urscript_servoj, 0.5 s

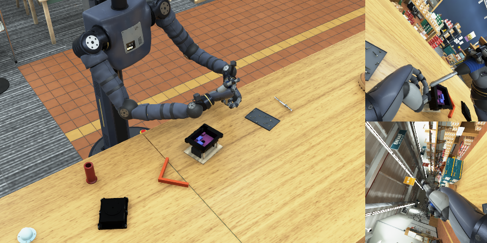R joints 38 1 -27 71 127 -39 16, 615 96 343, -26 82 51, 95 31 -2, 0, tips 66 94 79, 22 39 77, 5 32 69, -11 32 69, -28 43 76. L joints 17 27 -16 91 84 -43 40, 588 113 139, 5 -99 -16, -97 -8 23, 0, tips 18 -40 106, 19 -53 107, 7 -45 62, -10 -43 56, -22 -42 51. Torso joints 682. Base. Camera 1418 -1171 1415, -48 56 -67, 76 65 -1
servoj([0.6631, 0.0127, -0.4797, 1.2399, 2.2106, -0.6747, 0.2708]) # right
rq_move(255) # right
set_thumb([0.066, 0.094, 0.079]) # right
set_index([0.022, 0.039, 0.077]) # right
set_middle([0.005, 0.032, 0.069]) # right
set_ring([-0.011, 0.032, 0.069]) # right
set_little([-0.028, 0.043, 0.076]) # right
servoj([0.2888, 0.4648, -0.2745, 1.5954, 1.4627, -0.7519, 0.6954]) # left
rq_move(255) # left
set_thumb([0.018, -0.040, 0.106]) # left
set_index([0.019, -0.053, 0.107]) # left
set_middle([0.007, -0.045, 0.062]) # left
set_ring([-0.010, -0.043, 0.056]) # left
set_little([-0.022, -0.042, 0.051]) # left
set_torso([0.682])
set_base([0.000, 0.000, 0.0000])

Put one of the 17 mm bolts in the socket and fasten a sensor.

servoj([0.6640, 0.0149, -0.4821, 1.2436, 2.2086, -0.6722, 0.2740]) # right
set_thumb([0.064, 0.095, 0.079]) # right
set_index([0.022, 0.039, 0.072]) # right
set_middle([0.005, 0.034, 0.064]) # right
set_ring([-0.011, 0.032, 0.064]) # right
set_little([-0.028, 0.043, 0.074]) # right
servoj([0.3610, 0.4586, -0.2774, 1.4850, 1.6073, -0.8932, 0.5967]) # left
set_thumb([0.018, -0.045, 0.103]) # left
set_index([0.020, -0.049, 0.105]) # left
set_middle([0.007, -0.045, 0.063]) # left
set_ring([-0.010, -0.044, 0.056]) # left
set_little([-0.021, -0.042, 0.051]) # left
set_base([0.000, 0.000, 0.0001])
